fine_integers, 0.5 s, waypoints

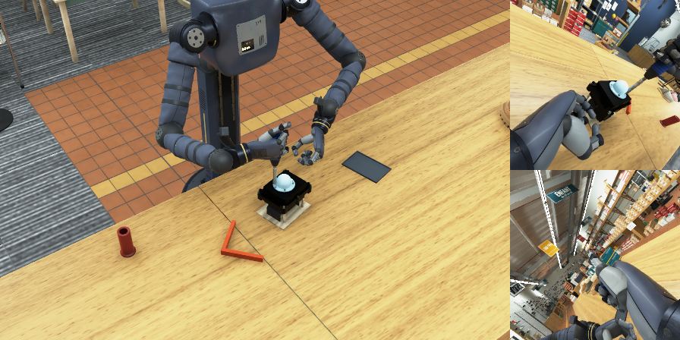R 528 -180 310, -32 94 10, 94 31 14, 0, tips 68 94 79, 22 37 75, 5 29 65, -11 28 64, -28 40 74. L 483 -93 105, -21 -89 -41, -97 14 18, 3, tips 18 -34 106, 18 -61 108, 6 -43 74, -10 -40 66, -22 -39 59. Base. Camera 1607 -1094 1415, -60 44 -67, 60 80 -1
52763,-17993,31012,-8243,-13392,-11049,0,6777,9388,7921,2172,3694,7489,548,2931,6506,-1125,2794,6416,-2789,4013,7408,48349,-9349,10503,14425,-14826,7243,326,1784,-3390,10595,1795,-6089,10794,584,-4343,7407,-973,-4023,6578,-2162,-3862,5936,0,0,0

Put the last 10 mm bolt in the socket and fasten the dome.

52722,-17713,29812,-8281,-13269,-11067,0,6380,9600,7970,2124,3764,7138,547,3141,5929,-1161,3060,6130,-2806,4034,7136,48300,-9329,10480,14426,-14824,7240,289,1789,-3445,10591,1795,-6006,10774,667,-4341,7406,-975,-4017,6538,-2138,-3930,5897,-29,-4,2
